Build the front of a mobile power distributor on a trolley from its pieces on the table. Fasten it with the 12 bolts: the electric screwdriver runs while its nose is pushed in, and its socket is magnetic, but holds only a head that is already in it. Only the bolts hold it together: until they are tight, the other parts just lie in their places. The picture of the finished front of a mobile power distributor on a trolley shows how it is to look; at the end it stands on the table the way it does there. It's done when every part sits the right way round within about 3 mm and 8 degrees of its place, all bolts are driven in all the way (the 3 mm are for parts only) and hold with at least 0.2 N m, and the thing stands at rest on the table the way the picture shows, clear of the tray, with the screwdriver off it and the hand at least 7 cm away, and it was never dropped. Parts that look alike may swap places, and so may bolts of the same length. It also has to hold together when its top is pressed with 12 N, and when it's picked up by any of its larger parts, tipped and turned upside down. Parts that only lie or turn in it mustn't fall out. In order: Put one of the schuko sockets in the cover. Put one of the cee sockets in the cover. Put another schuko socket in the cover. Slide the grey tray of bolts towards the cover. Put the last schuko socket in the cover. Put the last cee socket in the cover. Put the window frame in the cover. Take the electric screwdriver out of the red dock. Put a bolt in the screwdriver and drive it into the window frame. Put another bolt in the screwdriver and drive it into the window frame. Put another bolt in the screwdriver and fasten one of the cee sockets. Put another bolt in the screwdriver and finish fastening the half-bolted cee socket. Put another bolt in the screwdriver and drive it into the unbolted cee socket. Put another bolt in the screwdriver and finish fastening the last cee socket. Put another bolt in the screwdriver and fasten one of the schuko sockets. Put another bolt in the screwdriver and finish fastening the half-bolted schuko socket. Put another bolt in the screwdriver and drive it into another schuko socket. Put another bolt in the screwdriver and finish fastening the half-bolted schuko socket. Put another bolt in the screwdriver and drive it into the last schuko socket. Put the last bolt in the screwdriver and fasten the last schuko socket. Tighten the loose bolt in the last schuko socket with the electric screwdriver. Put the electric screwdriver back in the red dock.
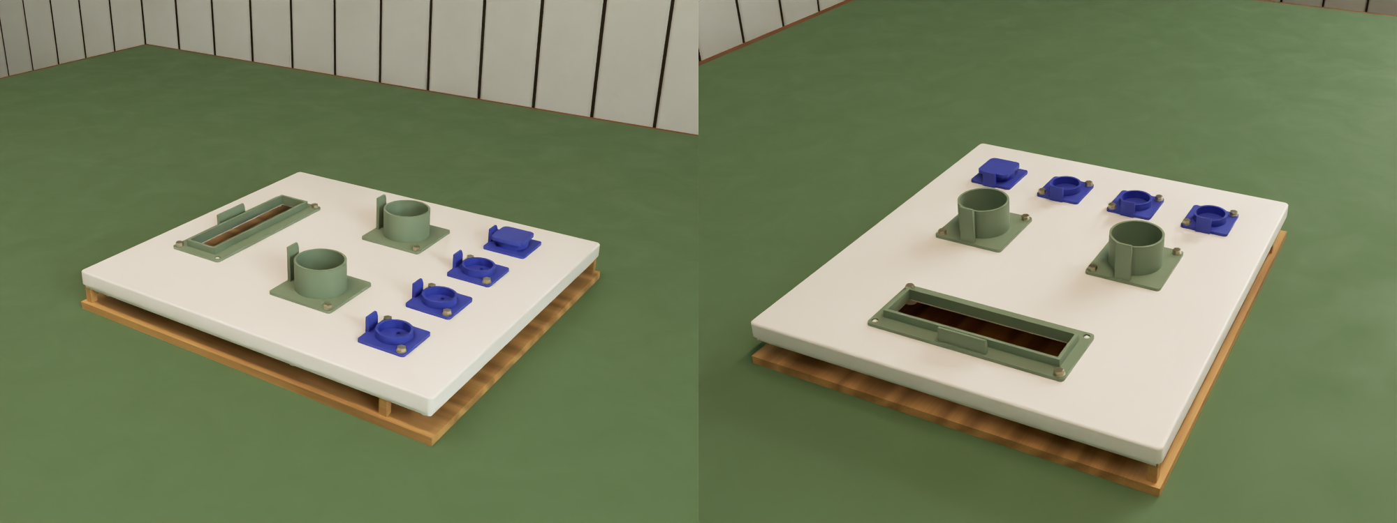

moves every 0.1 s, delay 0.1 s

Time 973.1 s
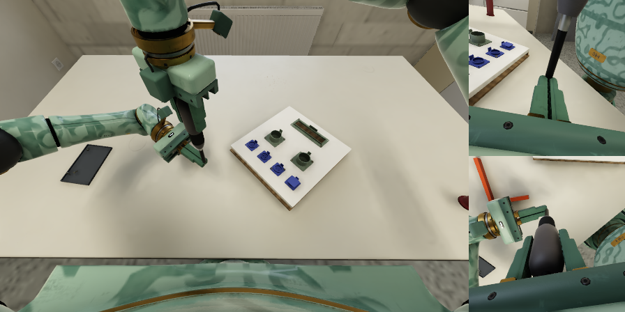C558 R476564309500600500581499442034e549507304 L477604308581517444443500418021e391557291 E500558

hold
hold
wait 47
R500496499
R501493499
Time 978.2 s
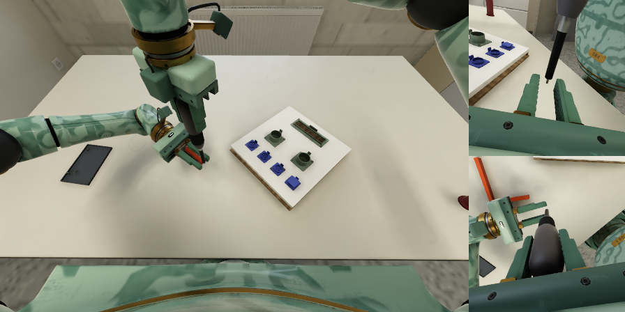C558 R476564309500600500581500442034e549507304 L476604308581517444443500418021e391557291 E500558

R502490500
R504489501
R510492503 L499500503
R517496507 L497499507501499501493
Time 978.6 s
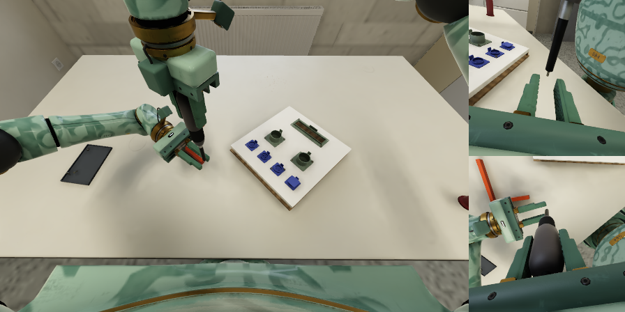C558 R478561309500600500581500442034e552505304 L476604308581517444443500418021e392557291 E500558

R528499511 L502499513502498504500
R536501514 L510501519502496508500
R542504517 L522503525503494512500
R544506518e539508499 L530504529505492515500
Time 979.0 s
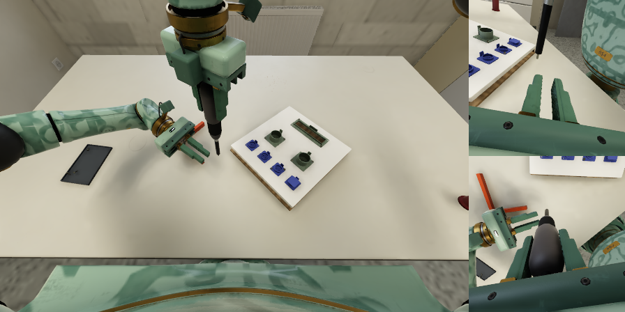C558 R490561315500600500581500442034e565505304 L479605315581525448447497416014e395554295 E500558

R543509517 L536503532506490516500
R541514516 L538503533506488517500
R535519514 L538505532507487517500
R528523511 L538505533507487516500e532480518
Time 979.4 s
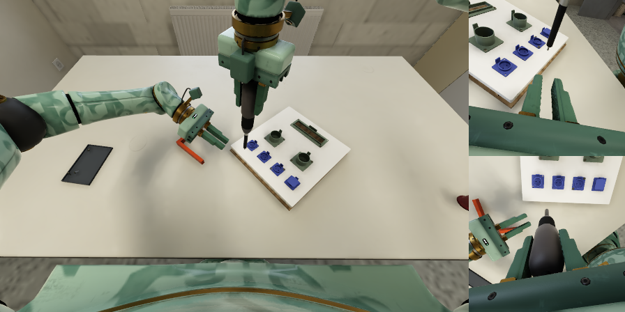C558 R509567323500600500581500442034e581511303 L493607329579548462461493408014e407549303 E500558

R520523507 L537507533507486514500
R512522503 L537510533508486513500
R505516501 L532513529507487511500
R501511500 L525516523506489509500
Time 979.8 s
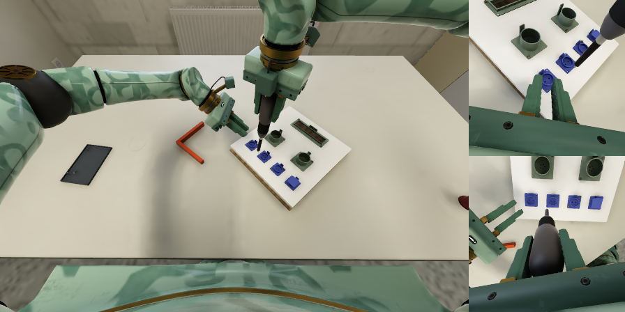C558 R516577325500600500581500442034e586516302 L509610343573566482480496402014e424543308 E500558

R500506499 L517518516505492507500
L510517510503495504500
L505514504502497502500
L501512501
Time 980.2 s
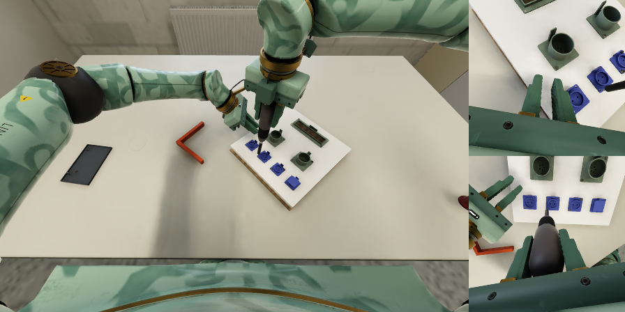C558 R516580325500600500581500442034e586517302 L515617349568573493490500401014e432545309 E500558

L500508500
L500505500
L500503499500500500500
R500499500
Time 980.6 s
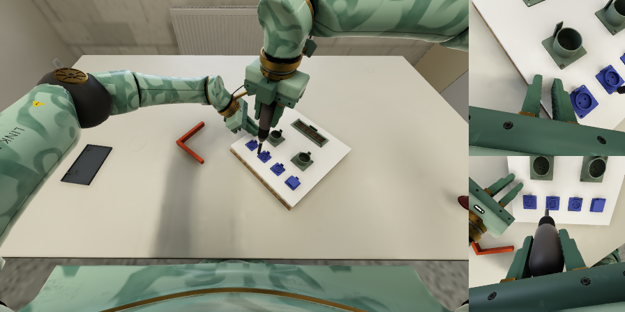C558 R516580326500600500581500442034e586517303 L515620349568573494491501400015e433546309 E500558

hold
hold
hold
hold
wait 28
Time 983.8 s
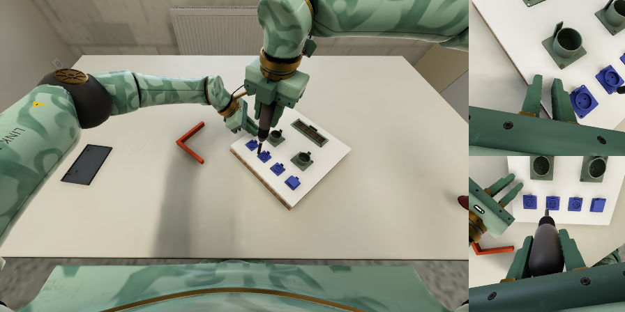C558 R516580326500600500581500442034e586517303 L515620349568573494491500400015e432546309 E500558

hold
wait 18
R500499500
R500500500499500500500
R501502500
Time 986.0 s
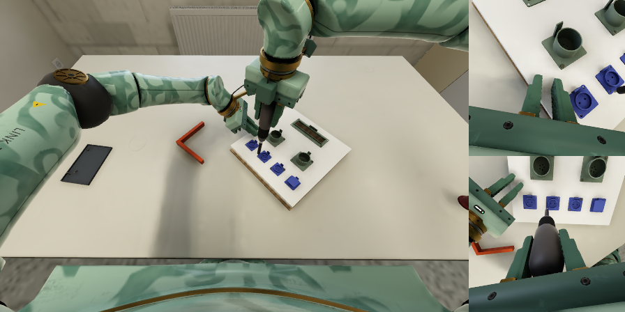C558 R516580326500600499581499442034e586517303 L515620349568573494491500400015e432546309 E500558

R501503500
R501502500
R500501500
R500501499
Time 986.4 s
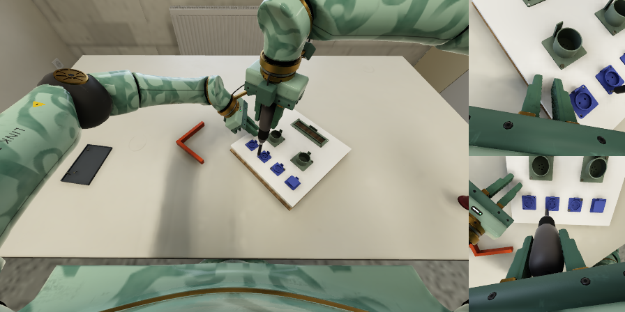C558 R517581326500600499581499442034e586518303 L515620349568573494491500400015e432546309 E500558

hold
R500500500
R500500500
hold
R501501500
hold
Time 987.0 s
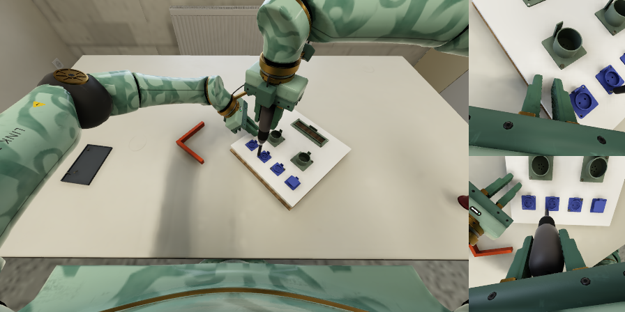C558 R516582326500600499581499442034e586518303 L515620349568573494491500400014e432546309 E500558

hold
R500501500
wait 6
R500499500
R500498500
R500497500
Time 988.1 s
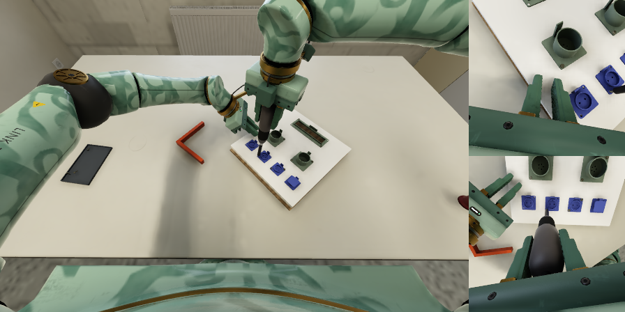C558 R517582326500600499581499442034e586518303 L515620349568573494491500400015e432546309 E500558

R500496500
hold
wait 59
R500500500
R500501500
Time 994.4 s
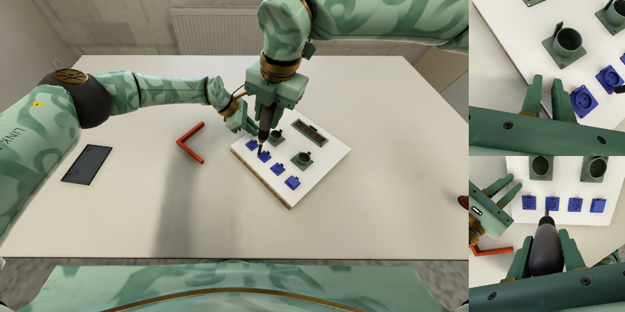C558 R517581326500600499581499442034e586518303 L515620349568573494491500400015e432546309 E500558

hold
R500500499
R500500499
hold
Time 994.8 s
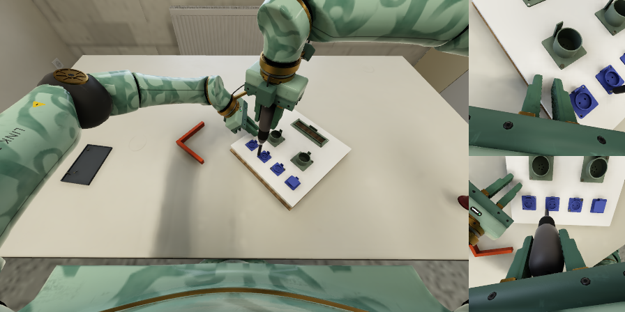C558 R517582326500600499581499442034e586518303 L515620349568573494491500400015e432546309 E500558

R500501500
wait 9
R500500500
R500499500
R500497500
hold
R500497500
hold
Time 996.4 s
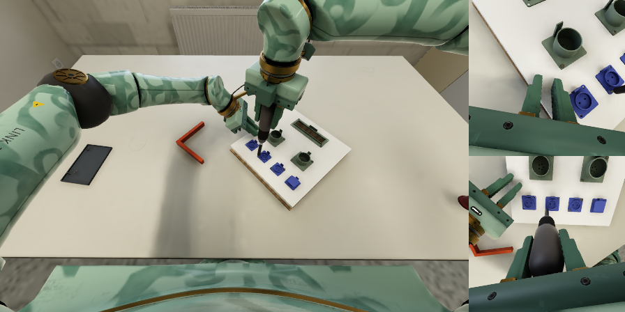C558 R516581326500600499581499442034e586518303 L515620349568573494491500400015e432546309 E500558

hold
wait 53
R500500499501500500500
hold
R501500500
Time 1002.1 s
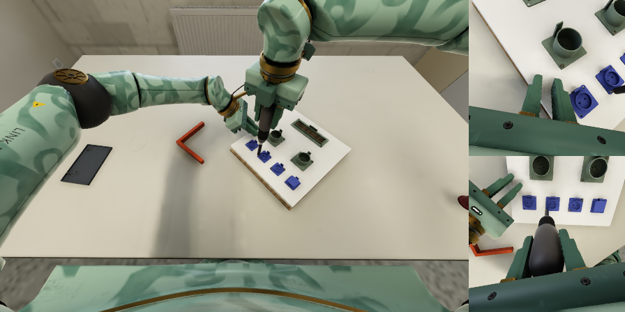C558 R516582326500600500581500442034e586518303 L515620349568573494491500400014e432546309 E500558

R501500500
R500500500
R499500500
R500500500
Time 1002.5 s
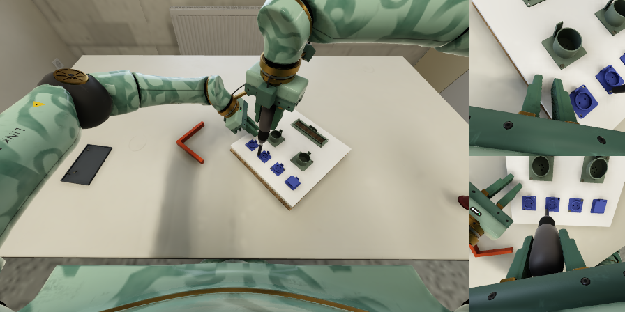C558 R516582326500600500581500442034e586518303 L515620349568573494491500400015e432546309 E500558

R500500500
hold
hold
hold
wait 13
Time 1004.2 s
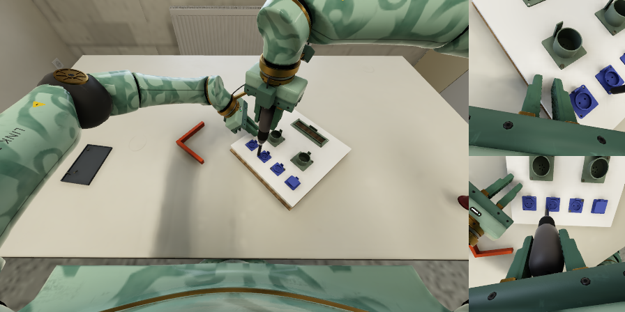C558 R516582326500600500581500442034e586518303 L515620349568573494491500400015e432546309 E500558

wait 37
R500500500
R500501500
R500501500
R500502500
R500503500
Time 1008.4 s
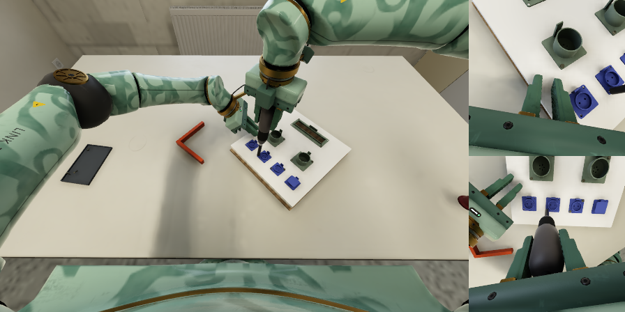C558 R516583326500600500581500442034e586519303 L515620349568573494491501400014e432546309 E500558

R500505500
R499505500
R499505499
hold
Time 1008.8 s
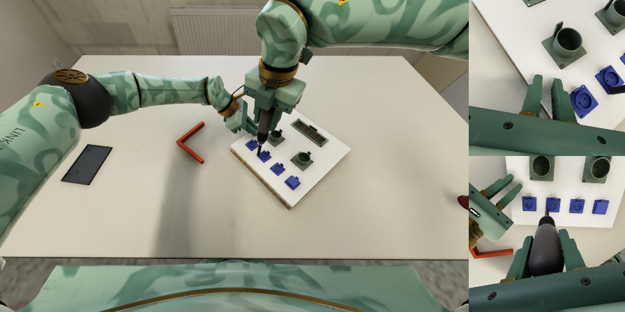C558 R516584326501600500581500442034e585519303 L515620349568573494491501400014e433547309 E500558

R501504499
hold
hold
R501503500
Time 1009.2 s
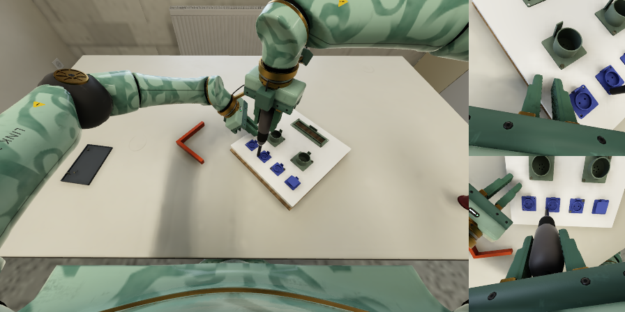C558 R516584326500600500581499442034e586519303 L515620349568573494491501400014e432547309 E500558

hold
hold
R500503500
hold
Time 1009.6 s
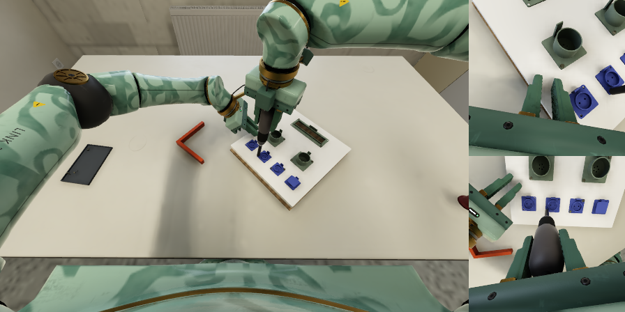C558 R516584326500600500581500442034e586519303 L515620349568573494491501400014e432547309 E500558

hold
R500501500
R500500500
R500500500
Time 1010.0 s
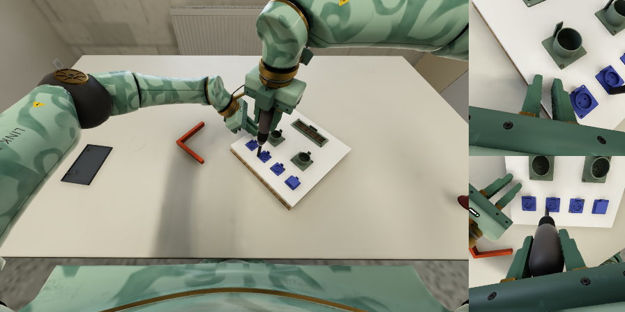C558 R516584326500600500581499442034e586519303 L515620349568573494491501400014e432546309 E500558

hold
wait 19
R500503500 L500504499
R500504500 L500505499
L500506499
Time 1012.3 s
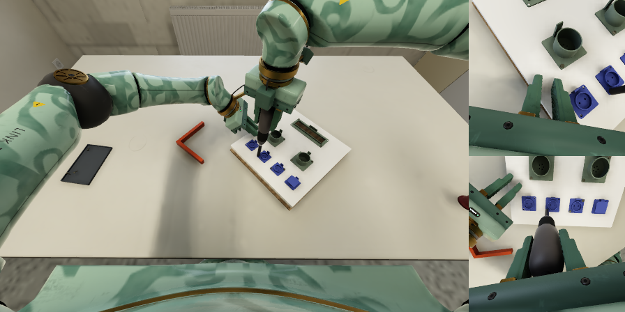C558 R516584326500600500581499442034e586519303 L515620350568573494491501400014e433547309 E500558

R500504500
hold
R500504500
R501504500
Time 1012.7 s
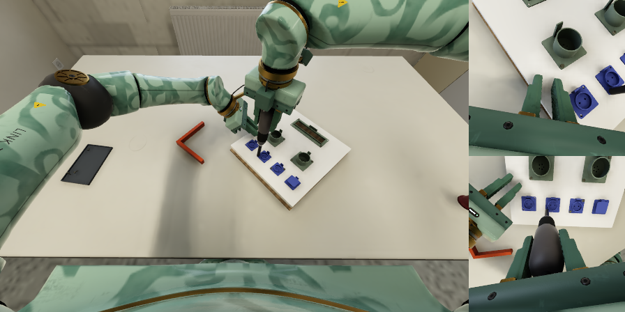C558 R516584326501600500581499442034e586519304 L515620350569573494491501400014e433547309 E500558

R501505500 L500507499
hold
hold
R500504501 L500506499
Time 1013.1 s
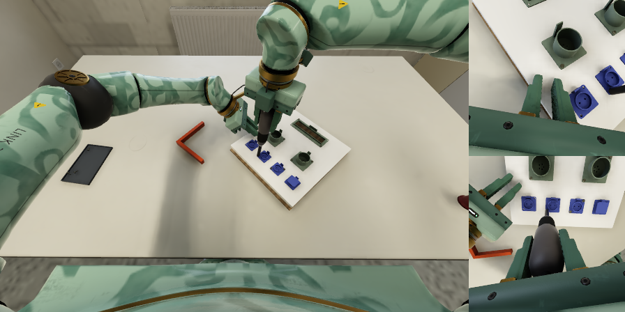C558 R516584326500600500581500442034e586520304 L515620350569572494491501400014e433547309 E500558

R500505501
hold
hold
L500507499
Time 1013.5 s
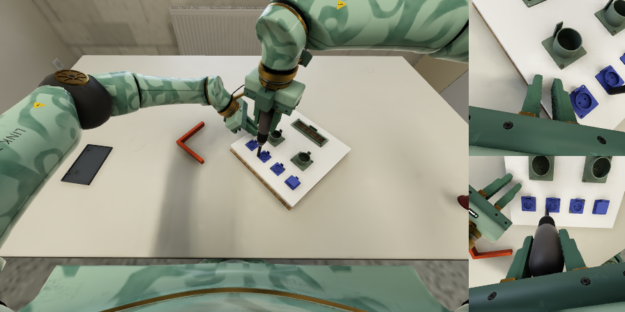C558 R516585326500600500581499442034e586520304 L515620350569572494491501400014e433547309 E500558

R500505500
hold
L500506499
hold
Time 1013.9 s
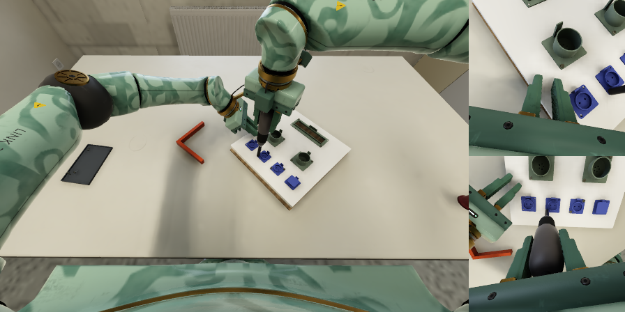C558 R516585326501600500581499442034e586520304 L515620350569572494491501400014e433547309 E500558

hold
hold
hold
Re500493499 Le496519496
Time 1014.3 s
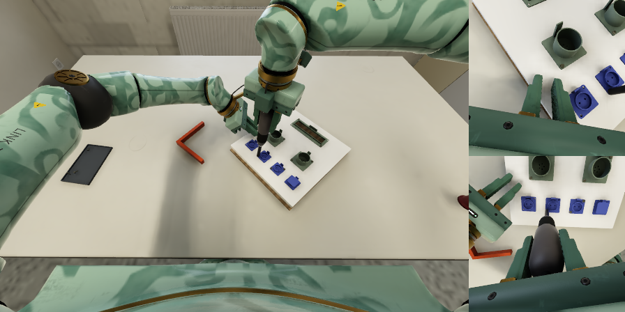C558 R516585326501600500582499443034e586520304 L515620350569572494491501400014e433547309 E500558

hold
hold
hold
R501505500
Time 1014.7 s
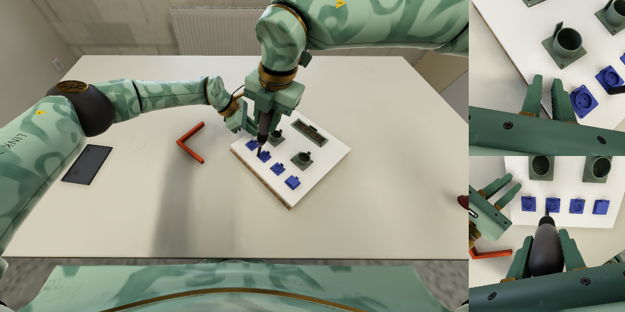C558 R516585326501600500581499442034e585518303 L515620350569573494491501400014e431551309 E500558

L500507499
hold
hold
R500505501
hold
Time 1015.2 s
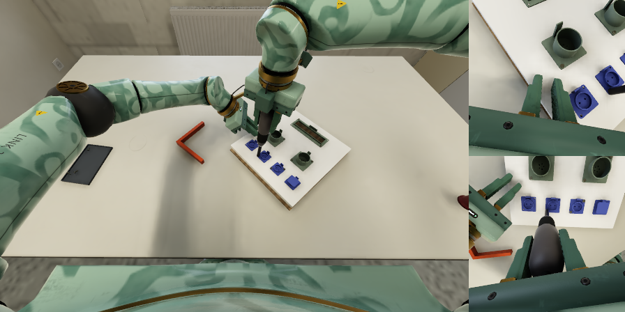C558 R516585326500600500581500442034e585518303 L515620350569572494491501400014e431551309 E500558

hold
R501506500 L500506499
hold
L500507499
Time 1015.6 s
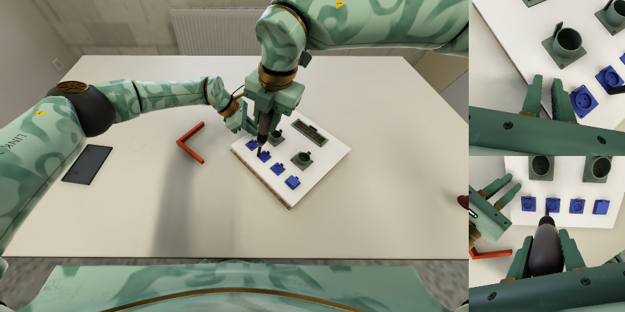C558 R516585326500600500581500442034e585518303 L515620350569572494491501400014e431551309 E500558

hold
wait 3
Re499499500 Le500510497
hold
hold
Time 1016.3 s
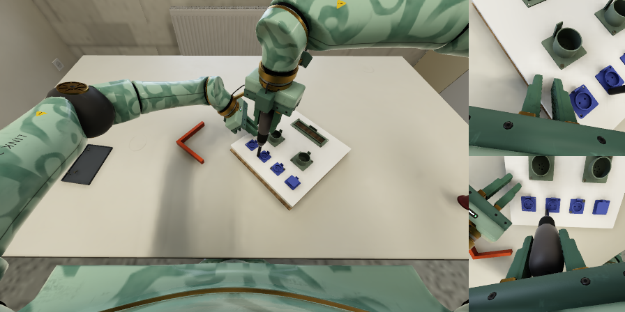C558 R516585326500600500581500442034e585517303 L515620350569572494491501400014e431553308 E500558

hold
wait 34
R500504501
R500501500
R501498500
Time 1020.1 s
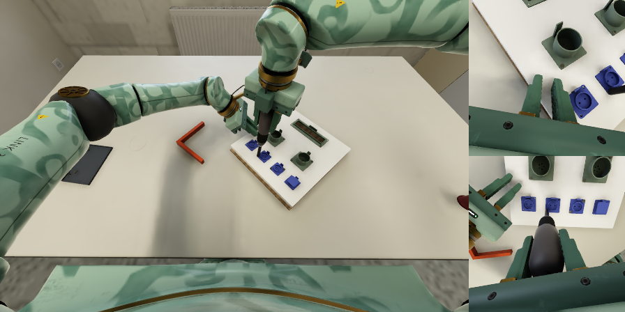C558 R516585326501600500581499442034e585516303 L515620350569572494491501400014e431553308 E500558

R501495500
R501493501 L499505499
R500490501 L497502499
R500490500 L493497499500499501500
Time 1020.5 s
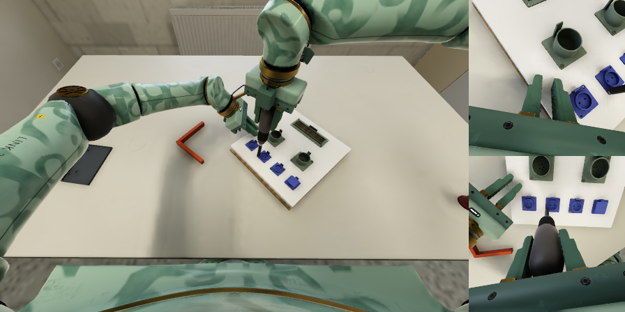C558 R517582326500600500581500442034e585515302 L515620349569573494491500400014e430553308 E500558

R499492499 L489490499499498501495
R499495499 L482480498495495502500
L475475496491490503500
L467476494486483505500
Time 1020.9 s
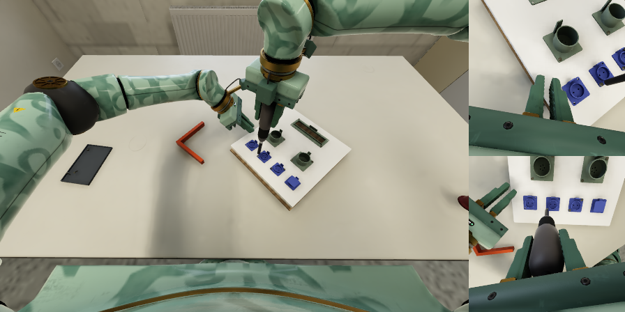C558 R516580326500600500581500442034e585514302 L508612348567574495500494400009e422546308 E500558

R500499499 L459478492481476507500
L453480490477471509500
L450485488475467509500
L448491487475465510500
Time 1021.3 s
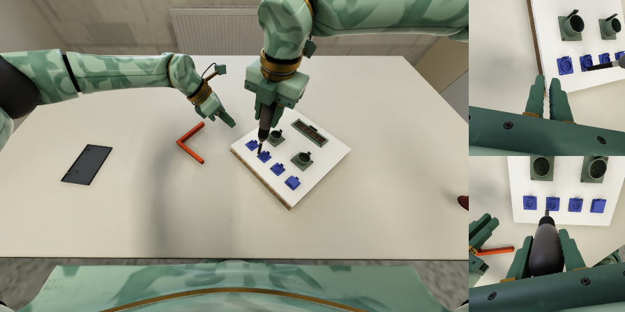C558 R516580326500600500581500442034e585514302 L489603343560580497541466415009e406534304 E500558

L446495487475463510500e470474484
L446498487476462510500
L445500487477461510500
L445502486478461510500
